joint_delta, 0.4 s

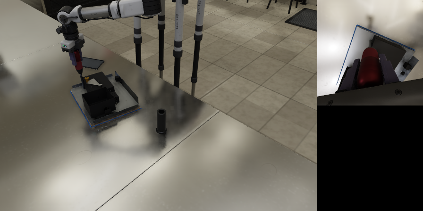R joints -48 100 96 111 81 82 17, 701 -55 184, -1 0 -100, -98 -21 1, 36. Torso joints 676. Base. Camera 1404 923 856, -62 -44 -64, -58 82 0

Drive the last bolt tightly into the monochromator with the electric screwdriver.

R500498503500503497500464
